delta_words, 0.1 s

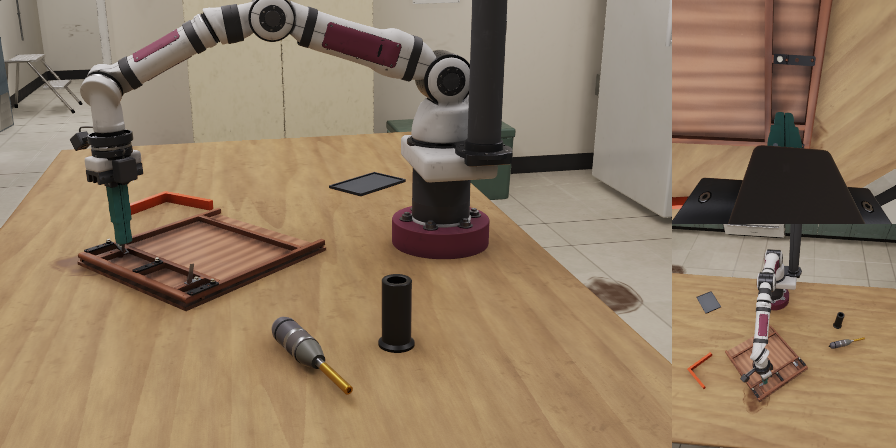R -360 438 1231, 2 100 -2, -68 0 -74, 0. Camera 1254, -1 33 95, 100 2 0

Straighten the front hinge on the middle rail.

R left 2 up 2 cw 4 tipright 1
